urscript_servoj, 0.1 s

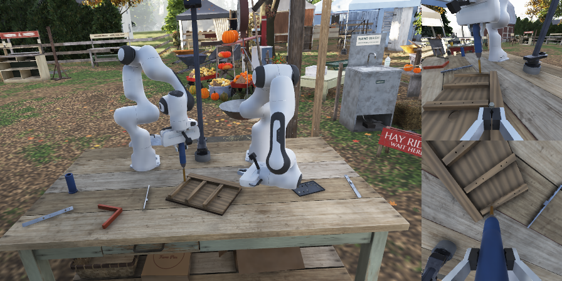R joints 11 -23 36 156 19 45 1, 329 -89 228, 0 0 -100, 50 -87 0, 32. L joints -6 33 3 129 56 96 16, 421 199 123, -50 -87 -6, -87 50 -1, 2. Camera 1645 69 798, -93 -1 -38, 1 100 -5
servoj([0.2004, -0.4093, 0.6208, 2.7199, 0.3298, 0.7940, 0.0222]) # right
rq_move(153) # right
servoj([-0.1062, 0.5675, 0.0482, 2.2478, 0.9832, 1.6773, 0.2830]) # left
rq_move(250) # left

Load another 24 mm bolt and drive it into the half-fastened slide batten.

servoj([0.2017, -0.4071, 0.6185, 2.7258, 0.3338, 0.7844, 0.0177]) # right
rq_move(254) # right
rq_move(254) # left
